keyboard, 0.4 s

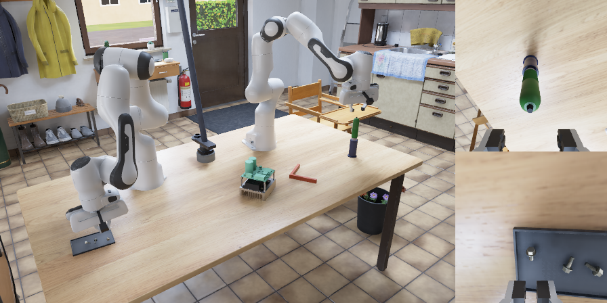R -483 795 1097, 10 99 5, -88 11 -46, 10. L 643 580 1757, 0 100 0, -97 0 -23, 48. Camera 845, -1 41 91, 100 3 0

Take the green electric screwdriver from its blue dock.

L> d1 f12 w1 q1
